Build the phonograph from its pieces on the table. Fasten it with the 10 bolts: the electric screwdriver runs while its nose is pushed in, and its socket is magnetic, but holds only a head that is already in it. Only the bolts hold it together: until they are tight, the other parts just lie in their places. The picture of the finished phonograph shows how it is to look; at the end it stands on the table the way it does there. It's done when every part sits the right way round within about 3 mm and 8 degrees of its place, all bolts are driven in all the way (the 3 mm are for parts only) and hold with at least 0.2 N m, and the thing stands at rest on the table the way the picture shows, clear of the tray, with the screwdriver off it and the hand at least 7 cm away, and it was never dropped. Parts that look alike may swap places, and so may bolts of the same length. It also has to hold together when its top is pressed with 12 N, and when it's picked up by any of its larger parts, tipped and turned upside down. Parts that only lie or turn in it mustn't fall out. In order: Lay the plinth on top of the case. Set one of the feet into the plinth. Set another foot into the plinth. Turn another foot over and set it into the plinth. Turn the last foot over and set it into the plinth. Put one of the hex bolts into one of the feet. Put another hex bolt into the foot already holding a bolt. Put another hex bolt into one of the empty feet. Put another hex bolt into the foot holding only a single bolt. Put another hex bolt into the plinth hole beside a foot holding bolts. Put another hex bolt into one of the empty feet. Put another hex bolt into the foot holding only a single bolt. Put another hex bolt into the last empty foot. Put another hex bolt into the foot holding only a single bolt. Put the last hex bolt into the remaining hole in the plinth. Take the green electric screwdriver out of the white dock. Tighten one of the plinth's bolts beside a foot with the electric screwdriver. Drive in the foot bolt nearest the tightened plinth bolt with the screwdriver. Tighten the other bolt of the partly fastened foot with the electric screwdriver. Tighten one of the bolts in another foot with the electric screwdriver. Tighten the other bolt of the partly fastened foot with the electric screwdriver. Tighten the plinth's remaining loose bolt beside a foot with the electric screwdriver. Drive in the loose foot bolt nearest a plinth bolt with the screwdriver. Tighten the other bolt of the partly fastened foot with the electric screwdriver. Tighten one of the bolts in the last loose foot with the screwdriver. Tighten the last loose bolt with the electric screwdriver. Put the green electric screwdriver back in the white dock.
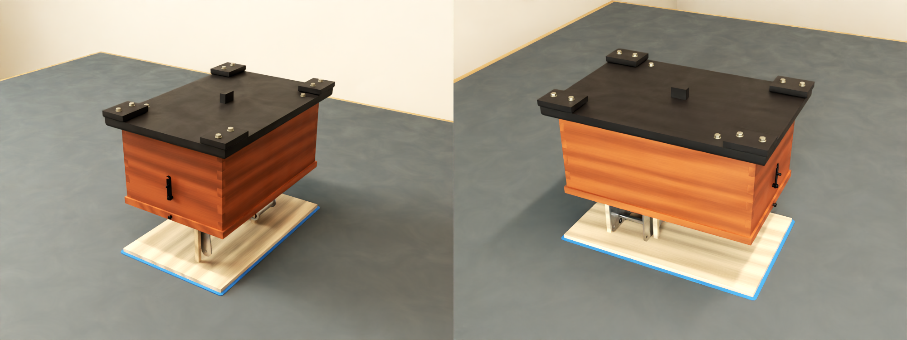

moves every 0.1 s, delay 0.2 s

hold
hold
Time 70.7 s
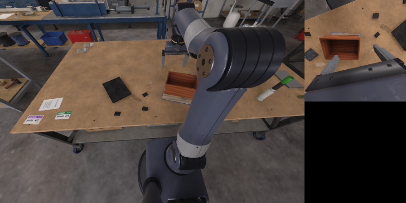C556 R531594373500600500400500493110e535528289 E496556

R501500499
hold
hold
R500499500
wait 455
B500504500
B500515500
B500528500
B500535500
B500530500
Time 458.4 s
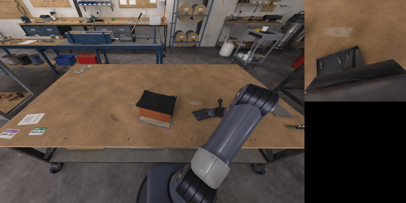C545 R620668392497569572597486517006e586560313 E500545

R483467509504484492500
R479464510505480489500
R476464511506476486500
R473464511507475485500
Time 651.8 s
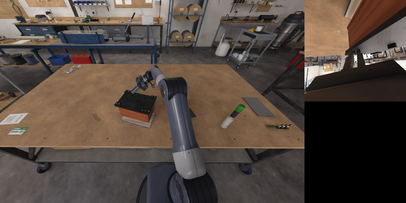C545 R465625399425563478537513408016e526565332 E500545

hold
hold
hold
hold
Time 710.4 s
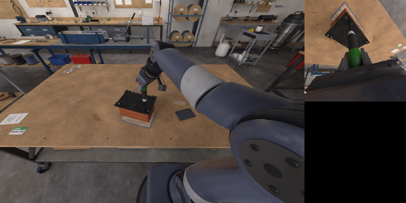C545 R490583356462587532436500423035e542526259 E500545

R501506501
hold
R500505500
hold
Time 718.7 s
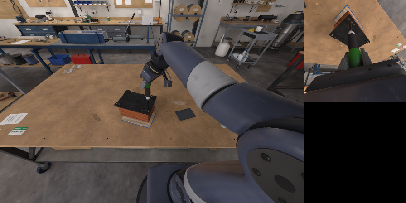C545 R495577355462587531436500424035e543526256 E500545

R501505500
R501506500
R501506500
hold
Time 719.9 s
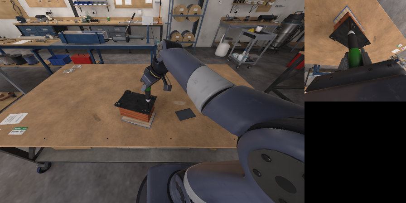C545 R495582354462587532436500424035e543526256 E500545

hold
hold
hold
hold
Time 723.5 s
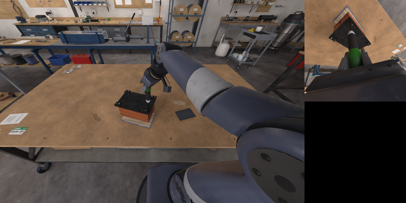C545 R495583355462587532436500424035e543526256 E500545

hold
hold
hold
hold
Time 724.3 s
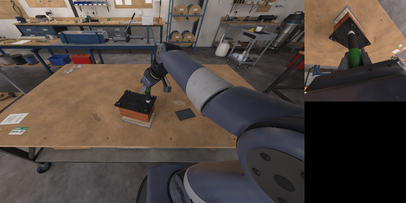C545 R495583355462587532436500424035e543526256 E500545

R500506501
hold
hold
hold
hold
R500505501
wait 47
R500504501
R500501501
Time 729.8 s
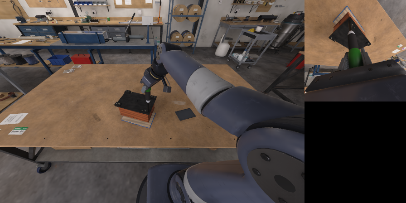C545 R495583355462587532436500424035e543526256 E500545

R500496501
R500490501
R502485505500501500500
R506482513501502501500
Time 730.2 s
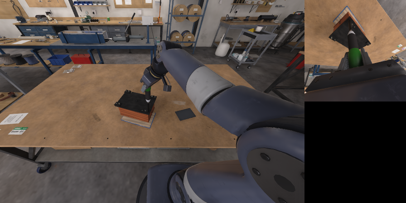C545 R495582355462587531436499424035e543526256 E500545

R510485524501504501500
R513489534500505500500
R516493541500506500500
R517495546500507500500
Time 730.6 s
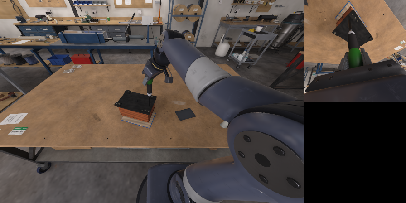C545 R498575362463587533432499426035e542526260 E500545

R516496543501507500500
R514498538501506500500
R511499526501504500500
R506501514
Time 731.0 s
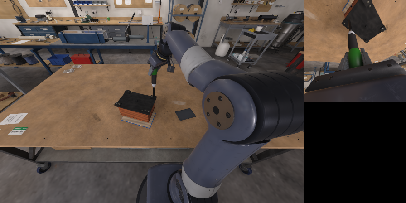C545 R505574381466587537426499433035e539527275 E500545

R503501506500501500500
R501500501500501500500
hold
hold
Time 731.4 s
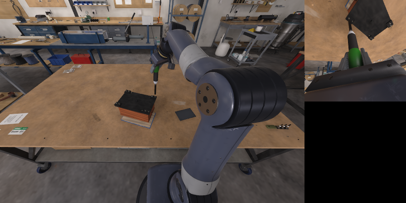C545 R507575388468587538424500436035e539529282 E500545

hold
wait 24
R501500499
R500504500
R500508500
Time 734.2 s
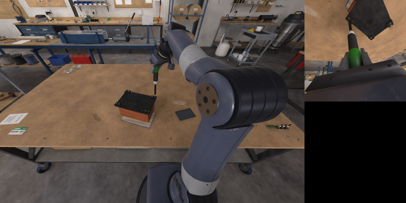C545 R507575388468587538423500436035e539529282 E500545

R500509499
R501508498
R501506499
R501505499
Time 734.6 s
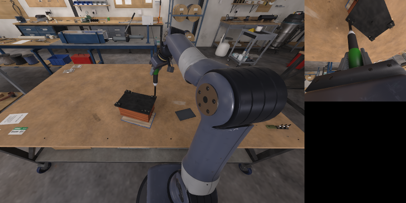C545 R507579388468587538423500436035e539529282 E500545

R501506499
R501507499
hold
hold
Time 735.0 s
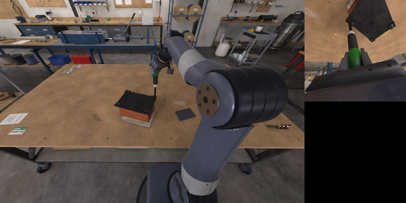C545 R507581388468587538423500436035e539529282 E500545

R500505500
R499505501
hold
R500505500
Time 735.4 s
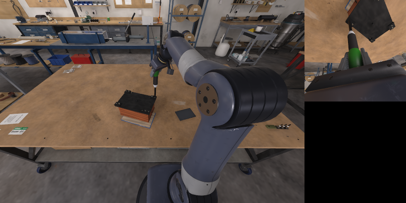C545 R507581388467587538423499436035e539529282 E500545

R500506500
hold
hold
hold
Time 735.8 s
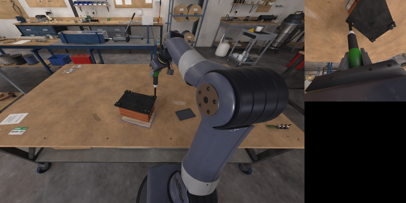C545 R507581388468586538423500436035e539529282 E500545

hold
hold
hold
hold
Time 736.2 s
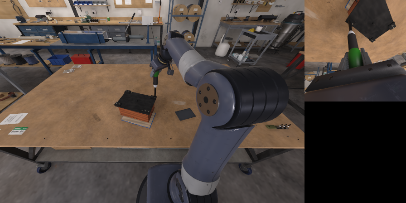C545 R507582388467586538423500436035e539529282 E500545

hold
hold
hold
hold
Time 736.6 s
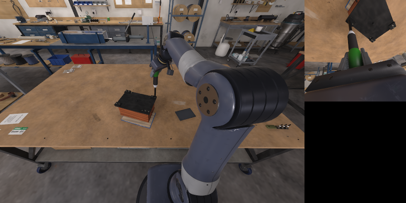C545 R507582388468586538423500436035e539529282 E500545

hold
R501505500
R501506500
hold
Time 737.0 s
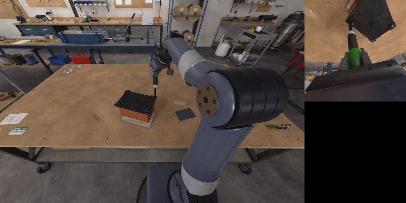C545 R507582388468586538423500436035e539529282 E500545

R500505500500500500500
R500505500
R500506500
hold
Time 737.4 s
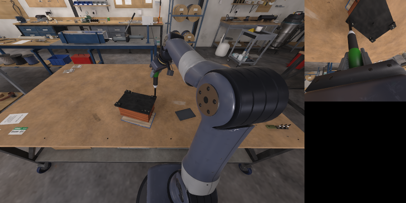C545 R507582388468586538423500436035e539529282 E500545

hold
hold
hold
hold
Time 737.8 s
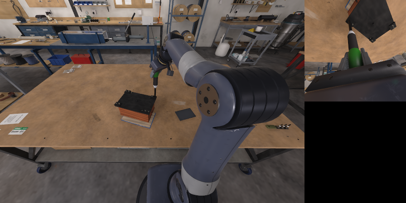C545 R507582388468586539423500436035e539529282 E500545

R500506500
hold
hold
hold
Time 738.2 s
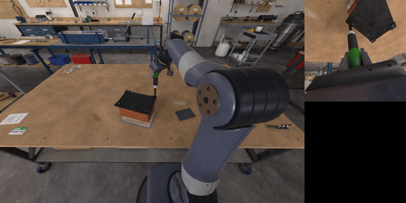C545 R507583388468586539423500436035e539529282 E500545

R500506501
hold
hold
R500506500
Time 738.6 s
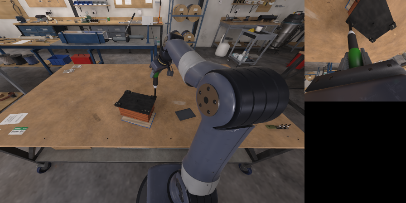C545 R507583388468586538423500436035e539529282 E500545

hold
hold
hold
hold
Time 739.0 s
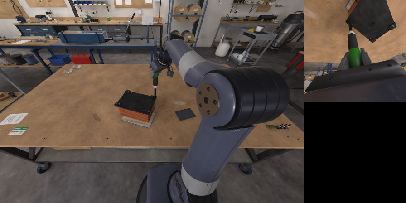C545 R507583388468586539423500436035e539529282 E500545

hold
R500506500
hold
hold
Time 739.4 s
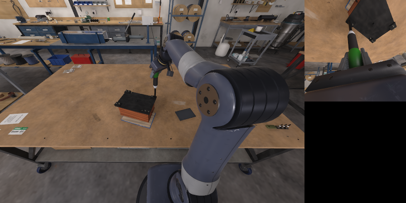C545 R507583388468586539423500436035e539529282 E500545

R500506501
hold
hold
R500506500
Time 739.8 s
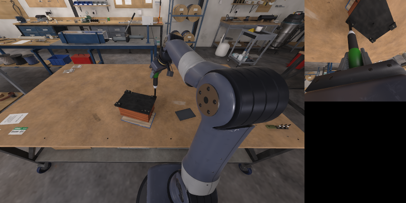C545 R507583388468586538423500436035e539529282 E500545

hold
hold
hold
hold
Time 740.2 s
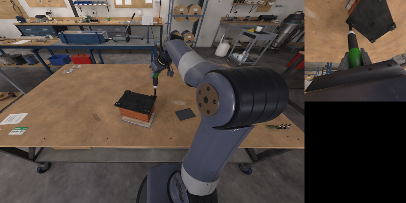C545 R507583388467586538424500435035e539529282 E500545

hold
hold
hold
hold
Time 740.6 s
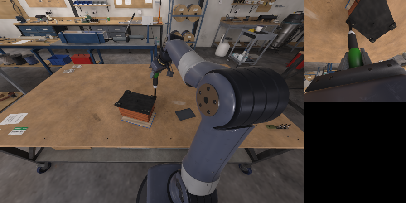C545 R507583388468586539423500436035e539529282 E500545

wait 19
R501504500
R501500500
R500493501
R499485501
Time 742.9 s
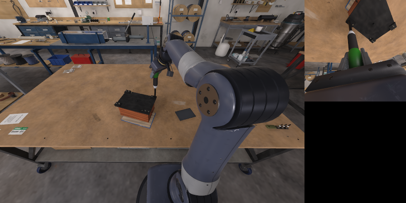C545 R507583388467586539423500436035e539529282 E500545

R496480502
R491482503
R489489504
R491494503
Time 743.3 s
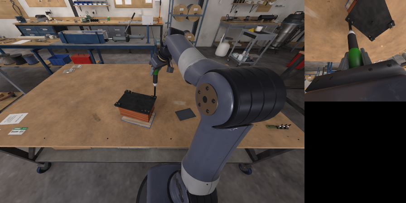C545 R506578388468587538423500436035e538529282 E500545

R494497502
hold
hold
hold
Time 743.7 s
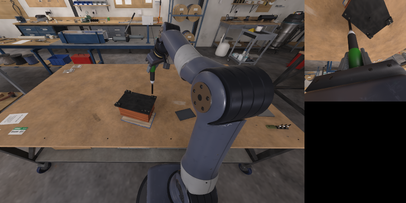C545 R502575390468587538423500436035e537530285 E500545

R501499499499500500500
hold
hold
hold
hold
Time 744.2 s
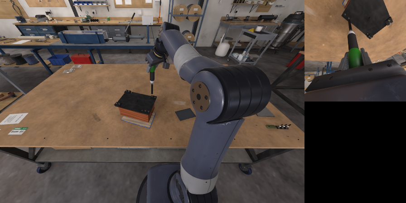C545 R501575390468587537423499436035e537530285 E500545

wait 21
R501500498
R501503498
R501506498
R501508499
R501507499
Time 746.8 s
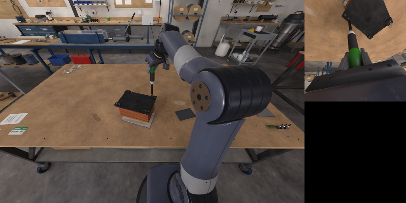C545 R501577390468587537423499436035e537530285 E500545

R501506499
R501505499
R501505499
R501507499
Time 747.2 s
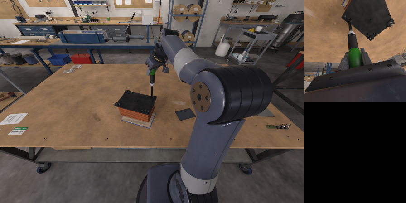C545 R501580390468587537423499436035e537530285 E500545

hold
hold
R500504500
R500505500
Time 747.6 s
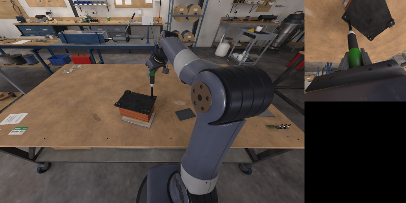C545 R501581390467587538423499436035e537530285 E500545

hold
R501505499
hold
R501505500
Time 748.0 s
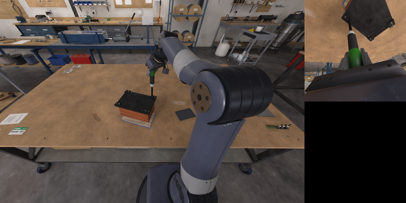C545 R501582390468587538423499436035e537530285 E500545

R500506500
hold
hold
hold
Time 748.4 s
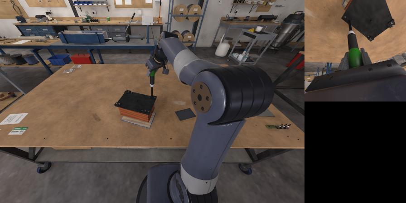C545 R501582390468587538423499436035e537530285 E500545

hold
hold
hold
hold
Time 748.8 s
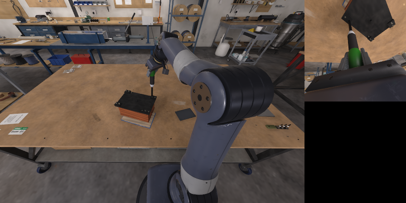C545 R501582390468587538423499436035e537530285 E500545

hold
hold
hold
R501505500
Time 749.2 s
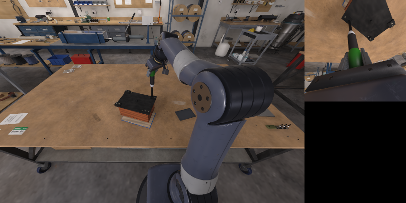C545 R501582390468587538423499436035e537530285 E500545

hold
R500506500
hold
hold
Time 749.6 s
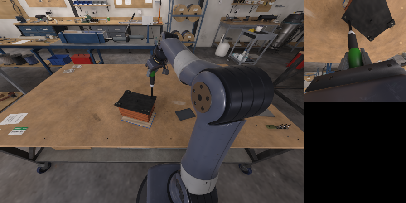C545 R501582390467587538423499436035e537530285 E500545

R501506500
hold
hold
R500506500
